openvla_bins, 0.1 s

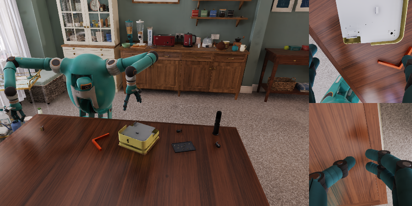R -1024 127 1554, -1 89 45, -96 -13 23, 15, tips 0 -17 146, 12 16 147, -12 15 147. L -153 9 1404, -1 89 46, -59 36 -72, 126, tips 0 75 145, 12 -74 147, -12 -74 147. Base. Camera 922, 1 -89 -46

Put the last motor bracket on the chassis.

136 129 127 128 107 117 31 128 128 128 128 128 128 128 128 128 128 128 128 128 128 128 255 128 128 128 128 128 128 128 128 128 128 128 128
